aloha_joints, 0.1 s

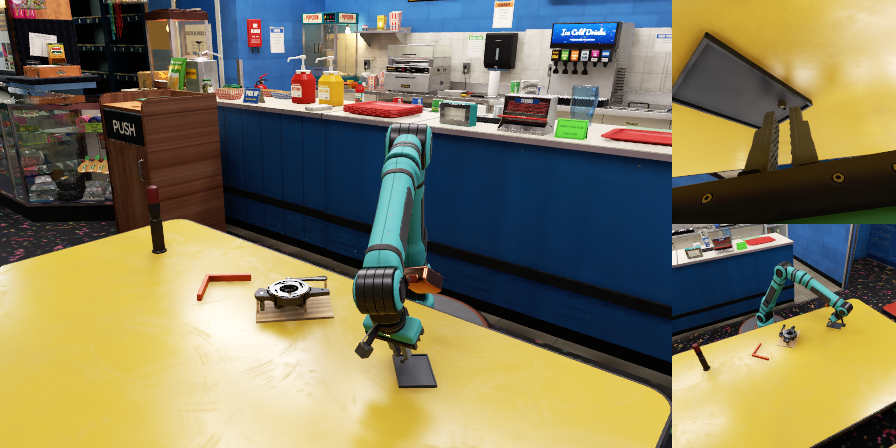R joints -13 24 89 10 96 -163, 738 194 792, -51 7 -86, -11 -99 -1, 12. Base. Camera 1694 491 1424, -85 -41 -33, -43 90 0
[-0.225, 0.426, 1.548, 0.172, 1.678, -2.839, 0.11, 0.000, 0.000, 0.000]

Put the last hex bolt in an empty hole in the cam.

[-0.226, 0.427, 1.571, 0.170, 1.656, -2.844, 0.11, 0.000, 0.000, 0.000]
